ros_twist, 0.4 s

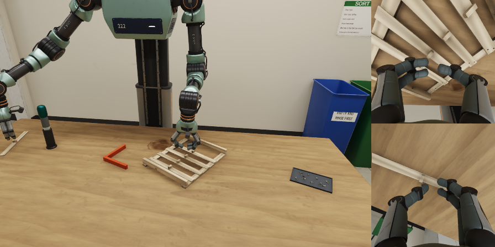R 354 -596 58, 2 1 -100, 74 67 2, 16, tips 0 -17 145, 12 16 147, -12 16 146. L 348 249 57, -8 -7 -99, 12 -99 6, 16, tips 0 17 130, 12 -16 131, -12 -16 130. Base. Camera 1240 361 605, -90 -11 -43, -13 99 1

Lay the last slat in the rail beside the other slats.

right_twist: {linear: {x: -0.054, y: -0.027, z: -0.036}, angular: {x: -0.03, y: 0.04, z: 0.22}}
right_gripper: {position: 0.017}
right_thumb: {thumb_x: 0.000, thumb_y: 0.000, thumb_z: 0.000}
right_index: {index_x: 0.000, index_y: 0.000, index_z: 0.000}
right_middle: {middle_x: 0.000, middle_y: 0.000, middle_z: 0.000}
left_twist: {linear: {x: 0.000, y: 0.000, z: 0.000}, angular: {x: 0.00, y: 0.00, z: 0.00}}
left_gripper: {position: 0.016}
left_thumb: {thumb_x: 0.000, thumb_y: 0.000, thumb_z: 0.000}
left_index: {index_x: 0.000, index_y: 0.000, index_z: 0.000}
left_middle: {middle_x: 0.000, middle_y: 0.000, middle_z: 0.000}
cmd_vel: {linear: {x: 0.000, y: 0.000}, angular: {z: 0.000}}
